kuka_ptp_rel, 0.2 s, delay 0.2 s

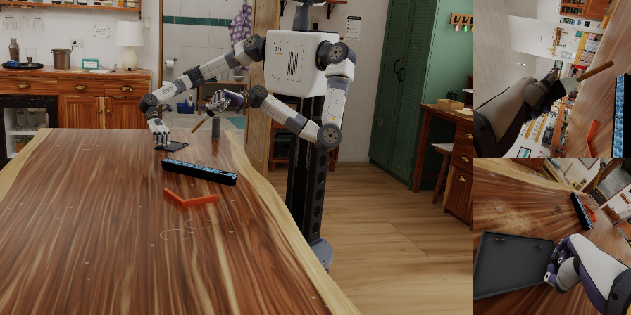R joints 33 57 -48 72 109 -65 -87, 504 -359 0, 1 8 -100, 20 98 8, 2, tips 18 35 106, 18 59 108, 6 44 75, -10 40 66, -21 39 59. L joints 23 13 -49 116 -32 -58 12, 575 7 227, 82 22 -53, -54 63 -56, 0, tips 66 -96 78, 21 -32 80, 6 -26 64, -12 -25 55, -27 -27 49. Torso joints 704. Base. Camera 1831 1252 574, -72 -64 -28, -67 74 5

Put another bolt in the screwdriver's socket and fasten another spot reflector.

R: PTP_REL {A1 0.06, A2 -0.08, A3 -0.01, A4 -0.02, A5 -0.08, A6 0.01, A7 0.05}
R: GRIP(0.0)
R: SET_middle({middle_x 0.1, middle_y 0.0, middle_z -1.8})
R: SET_ring({ring_x 0.0, ring_y 0.0, ring_z -1.3})
R: SET_little({little_x 0.9, little_y 0.5, little_z -1.9})
L: PTP_REL {A1 -0.05, A2 0.04, A3 0.00, A4 0.13, A5 -0.03, A6 -0.04, A7 -0.01}
